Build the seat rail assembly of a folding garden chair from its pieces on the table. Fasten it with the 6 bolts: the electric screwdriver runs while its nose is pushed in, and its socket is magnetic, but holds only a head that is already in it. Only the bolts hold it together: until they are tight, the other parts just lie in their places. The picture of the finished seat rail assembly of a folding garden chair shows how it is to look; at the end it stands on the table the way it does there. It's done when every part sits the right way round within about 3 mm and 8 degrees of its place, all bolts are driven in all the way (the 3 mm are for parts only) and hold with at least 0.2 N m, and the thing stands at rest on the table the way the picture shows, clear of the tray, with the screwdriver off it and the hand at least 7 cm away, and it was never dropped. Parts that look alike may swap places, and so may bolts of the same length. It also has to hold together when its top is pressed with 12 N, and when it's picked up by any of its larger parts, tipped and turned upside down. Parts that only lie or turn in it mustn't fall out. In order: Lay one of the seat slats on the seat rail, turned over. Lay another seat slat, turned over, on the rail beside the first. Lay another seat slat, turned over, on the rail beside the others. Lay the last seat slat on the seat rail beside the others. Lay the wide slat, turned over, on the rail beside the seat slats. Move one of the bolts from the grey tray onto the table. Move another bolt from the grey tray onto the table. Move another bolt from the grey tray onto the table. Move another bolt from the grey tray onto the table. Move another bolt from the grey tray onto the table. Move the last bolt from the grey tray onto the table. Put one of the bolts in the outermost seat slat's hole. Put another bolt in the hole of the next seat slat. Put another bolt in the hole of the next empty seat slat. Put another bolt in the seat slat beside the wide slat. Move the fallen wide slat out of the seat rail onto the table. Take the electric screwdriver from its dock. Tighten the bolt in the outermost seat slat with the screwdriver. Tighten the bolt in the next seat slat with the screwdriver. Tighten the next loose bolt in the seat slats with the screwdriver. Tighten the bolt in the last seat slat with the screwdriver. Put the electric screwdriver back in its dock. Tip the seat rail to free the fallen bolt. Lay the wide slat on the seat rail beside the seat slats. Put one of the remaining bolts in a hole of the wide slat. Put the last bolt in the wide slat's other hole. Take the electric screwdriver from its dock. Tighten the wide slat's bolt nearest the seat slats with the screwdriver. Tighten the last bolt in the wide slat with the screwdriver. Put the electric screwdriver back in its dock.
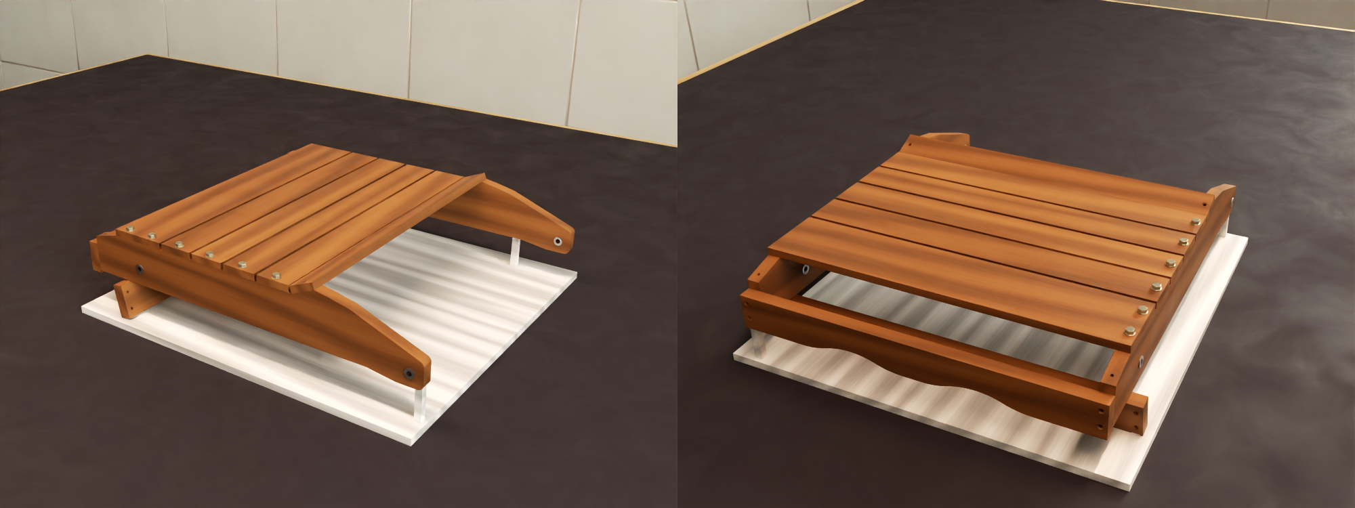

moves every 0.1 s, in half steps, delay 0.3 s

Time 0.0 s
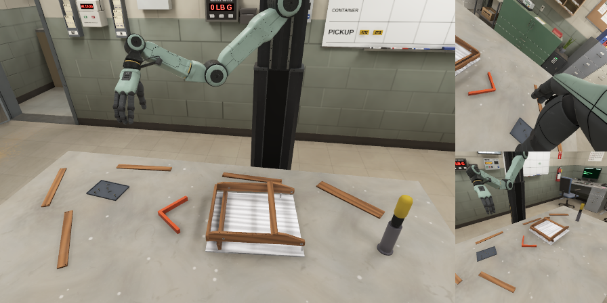C532 R409613506502600501484502401115t519487648i527625649m505626650r484626645e485589556

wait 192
Rm500499500
Ri498500500m500486501r500492501
Ri495500500m501449484r500462497
Ri493500499m502433456r502429468
Rm502450448r502438444
Rm502480463r504468443
Rr501493467
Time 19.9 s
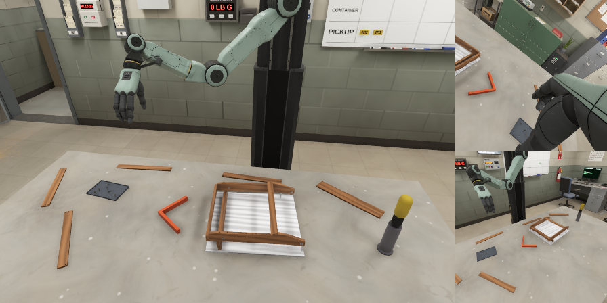C532 R409613506502600501484502401100t519487648i524625649m506587642r483598645e485589556

Rm500499492
Rm500500495r500500496
hold
hold
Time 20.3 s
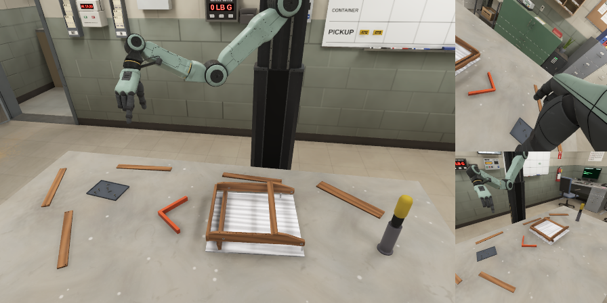C532 R409613506502600501484502401083t520487647i520625648m508553595r486548583e485590556

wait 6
R507502495t500503501i500491502
R517504483501498498500t500506501i500487502
R533508465502498497500t500509501i500486501
R554512446504498495500t500510500i500489500
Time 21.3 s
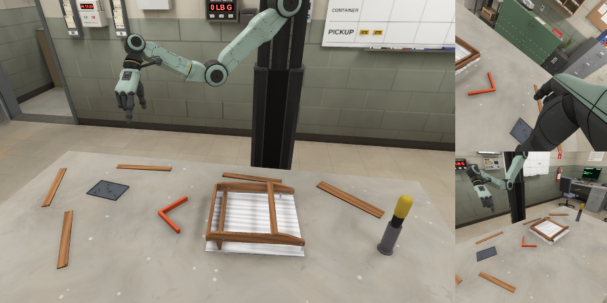C532 R409613506502600501484502401083t519487647i520625648m508553590r486548580e485589556

R570516435505496494500t500510500i500490500
R577518433506496492500t500510500i500490494
R578518437507496495500t500511500i500489488
R580520441507496495500t500510497i501490484
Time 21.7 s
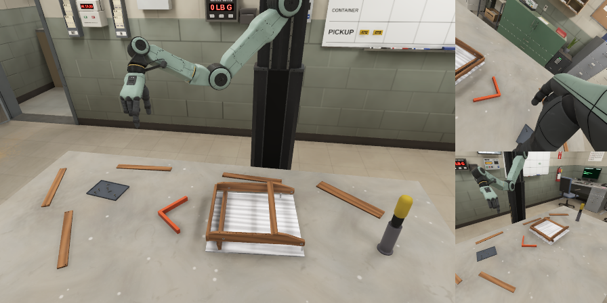C532 R418615496505600503486504401062t520499649i520607650m508553590r486548580e489592553

R582518443505496494500t500510490i502492487
R586518443505496494500t501511483i501497493
R588518448507496495500t502509483i501498497
R588518450505496497500t501504490
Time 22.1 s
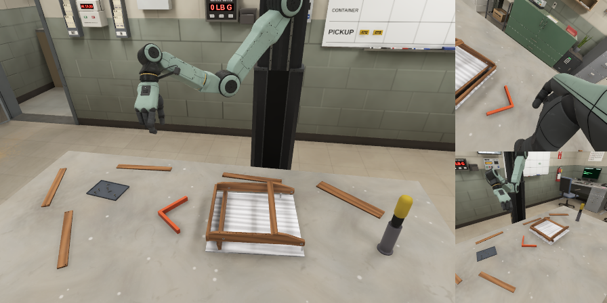C532 R436619483509599509489510401041t520512647i521591635m508553590r486548580e498598545

R590516452505496497500t500502498
R592516456505496497500t499502502i500496499m500500498r500500499
R595516461505496497500t500507501i501491498m500499496r500500496
R597514465505496497500t501512498i502488496
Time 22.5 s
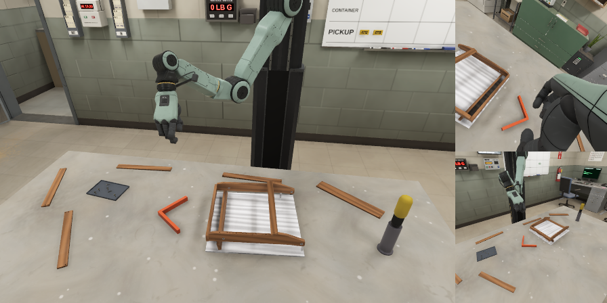C532 R456623471511598514492515401029t522523629i522588630m508553590r486548580e508603540

R599514466504496498500t501499498i499504501m500500502r500500502
R599516469504496498500
R599514472504496498500
R597514475504496498500
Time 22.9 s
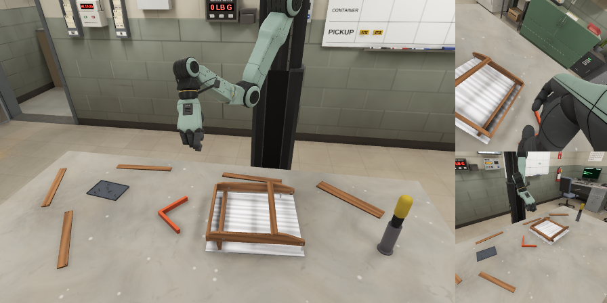C532 R477626463513597518496519402015t522531630i524578627m508552587r486548576e519607537

R599516479504496498500
R599516482504498498500
R601516486503498500500
R604514488503496500500
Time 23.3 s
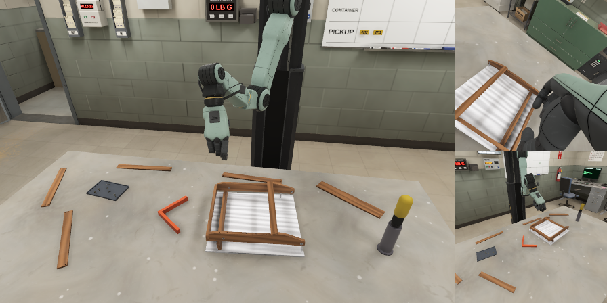C532 R497629458512597522498522402027t522525629i522588630m508552590r486548580e530611536

R603514493503496500500
R602514497503496500500
R601514499502496501500
R602514500502496501500
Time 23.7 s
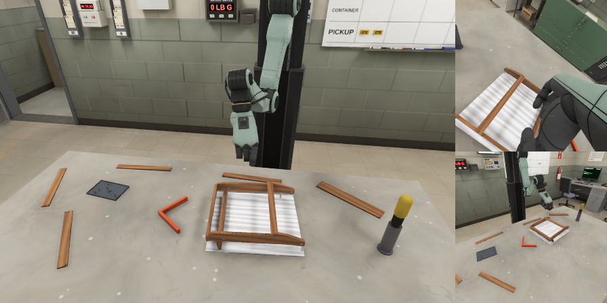C532 R519633454512596525500525403027t522524629i522588630m508552590r486548580e541615537

R603514503
R603514508503496500500
R602514513
R600516516500496500500
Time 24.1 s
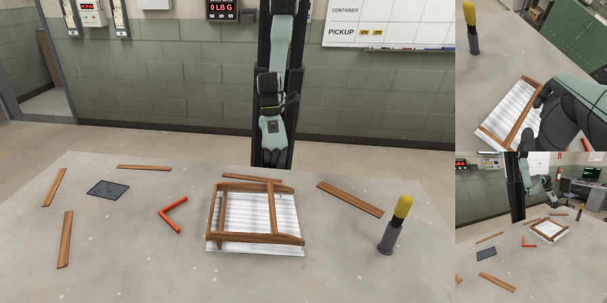C532 R545636454509596527503527404027t522524629i522588630m508552590r486548580e551617540

R600514519
R601514522500496500500
R600514526499496502500
R598514527499496502500
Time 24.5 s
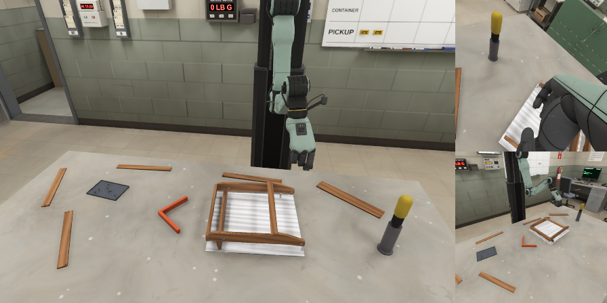C532 R568640457507596528505528404027t522524629i522588630m508552590r486548580e559619544

R597512529
R597510532498496499500
R595510538497494500500
R594512542497496500500
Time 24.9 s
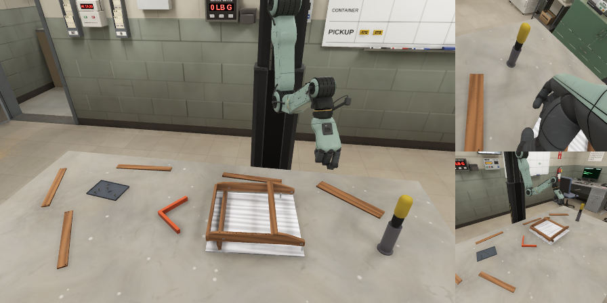C532 R587642462505596528507527404027t522524629i522588630m508552590r486548580e565621550

R593512544497496498500
R592510545497496498500
R589510548497496498500
R590510551497494498500
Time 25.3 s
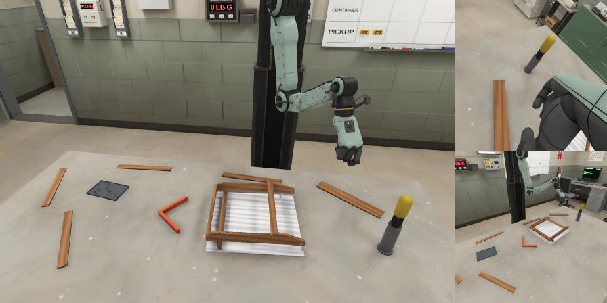C532 R611645471503597526510525404027t522524629i522588630m508552590r486548580e570622554

R589510556496494499500
R585510560496496499500
R582510563495494496500
R578508565495494496500
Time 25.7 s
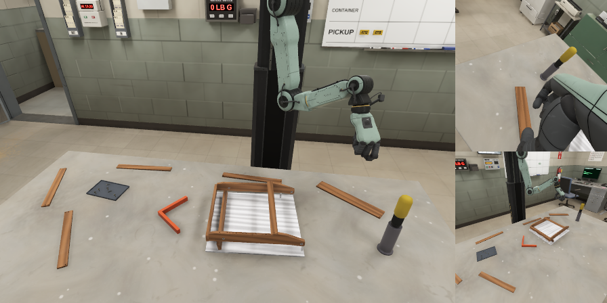C532 R629647481503597523513523403027t522524629i522588630m508552590r486548580e573622558

R577506567497494495500
R577506567495494493500
R575508570495494493500
R572506573495492493500
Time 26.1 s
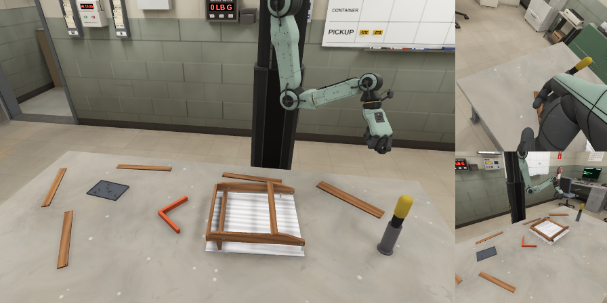C532 R650650496503598519517518403027t522524629i522588630m508552590r486548580e577622562

R568506575495492493500
R566504578493492492500
R558504577495492491500
R549504573497494490500
